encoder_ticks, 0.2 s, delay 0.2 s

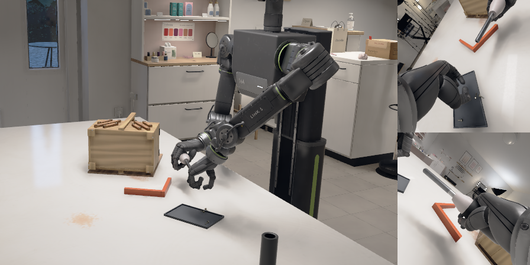R joints 4 8 -59 109 -51 -70 68, 426 38 66, 51 4 -86, 86 -4 50, 0, tips 14 38 102, 17 46 104, 5 28 97, -11 39 103, -24 40 91. L joints 106 58 -147 109 76 -14 15, 453 255 68, -10 3 -99, -74 67 9, 1, tips 14 -29 90, 15 -49 91, 6 -36 62, -8 -34 55, -18 -33 50. Torso joints 733. Base. Camera 1152 1484 622, -47 -84 -26, -88 48 4
2095,2143,1377,3289,1467,1254,2822,0,14,38,102,17,46,104,5,28,97,-11,39,103,-24,40,91,3253,2705,373,3285,2911,1887,2221,1,14,-29,90,15,-49,91,6,-36,62,-8,-34,55,-18,-33,50,733,0,0,2048

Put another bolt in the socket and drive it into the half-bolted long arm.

2103,2147,1370,3298,1475,1241,2820,0,13,50,98,17,37,100,5,27,97,-11,39,103,-23,39,90,3095,2794,568,3212,3332,1813,1549,2,14,-28,90,15,-50,91,6,-36,62,-8,-34,55,-18,-32,49,730,0,0,2048
